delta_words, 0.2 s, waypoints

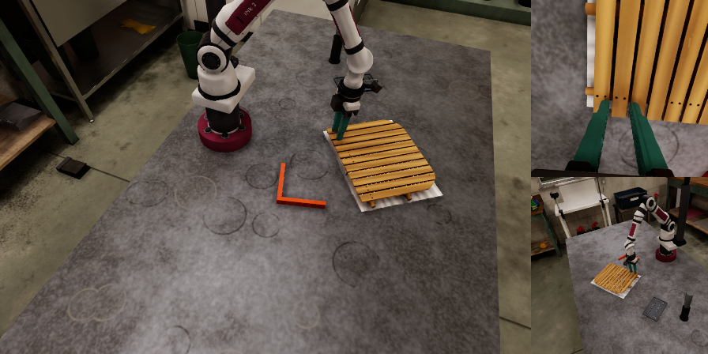R 222 697 709, -5 100 -1, 22 0 -97, 27. Camera 745, 0 79 61, 100 0 0

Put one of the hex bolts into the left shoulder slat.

R right 6 up 12 away 6 tipaway 1 ccw 3 open 3
